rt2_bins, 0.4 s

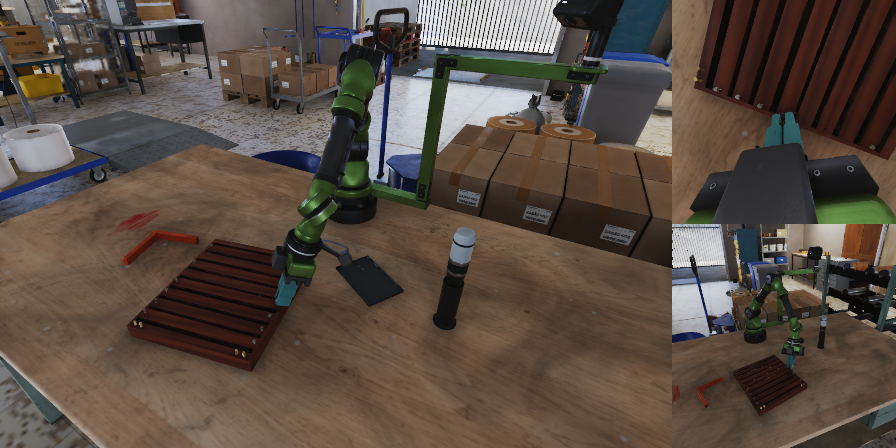R 455 92 51, 24 -25 -94, -73 -69 0, 6. Camera 871 459 586, -72 -42 -54, -51 86 1

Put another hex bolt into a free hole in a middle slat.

0 128 128 132 128 128 128 255
